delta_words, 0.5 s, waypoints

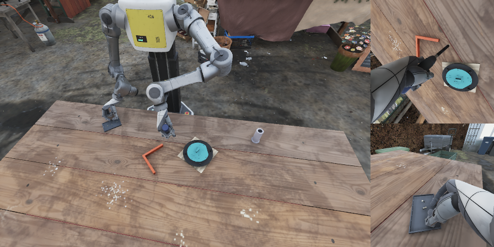R -510 850 725, 7 85 -52, -100 3 -8, 3, tips 17 37 122, 19 65 124, 7 47 80, -11 43 72. L -53 685 493, 77 52 -36, 62 -72 30, 0, tips 25 -81 122, 25 -85 103, 6 -55 86, -12 -46 82. Base. Camera 870, -2 78 63, 100 2 0

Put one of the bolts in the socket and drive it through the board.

R up 1t500500500i500500500m500500500r500500500 L right 94 down 8 near 44 tipnear 6 cw 4 tipright 1t503485487i500507498m500500497r500500495 B500500500
